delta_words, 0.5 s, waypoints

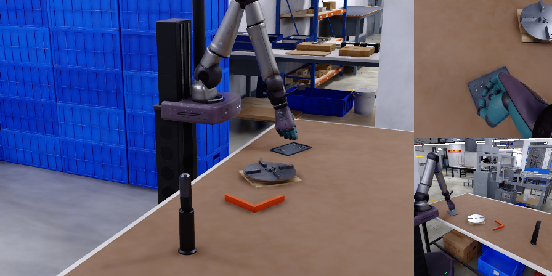R 352 633 2132, 43 77 48, -5 55 -84, 0, tips 18 37 106, 19 57 108, 7 43 74, -9 40 66, -21 39 60. Base. Camera 682, 0 29 96, 100 1 0

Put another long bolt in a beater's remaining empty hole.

R right 5 up 2 near 6 tipaway 14 cw 14 tipleft 9t500500500i500500500m500500500r500500500l500500499 B500500500
